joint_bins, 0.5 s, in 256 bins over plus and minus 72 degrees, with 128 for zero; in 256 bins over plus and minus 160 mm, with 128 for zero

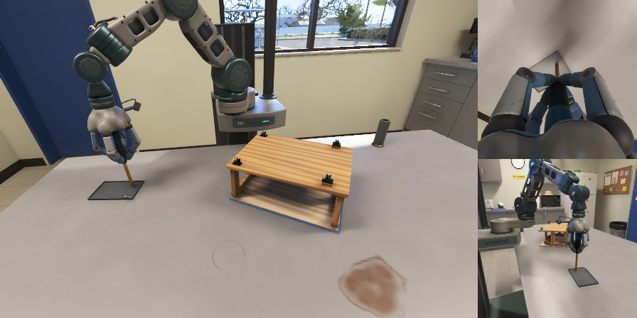R joints 17 48 30 97 0 53 -69, 391 -421 128, 0 0 -100, 100 7 0, 16, tips 0 -17 154, 17 0 155, 0 18 155, -17 0 155. Torso joints 571. Base. Camera 1024 -125 448, -86 10 -51, 14 99 -4

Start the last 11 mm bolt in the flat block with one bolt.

131 125 133 120 129 132 177 2 128 128 128 128 128 128 128 128 128 128 128 128 128 128 128 128
